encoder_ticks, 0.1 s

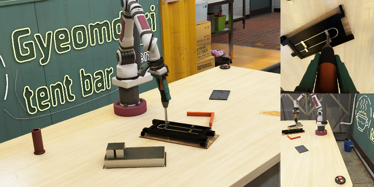R joints 23 20 108 -1 65 -128, 352 -89 177, 5 24 -97, -97 23 0, 34. Camera 1545 -1274 748, -72 63 -31, 67 74 -7
2315,2274,3280,2039,2792,590,34

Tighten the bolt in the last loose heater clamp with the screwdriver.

2313,2274,3282,2038,2785,594,24
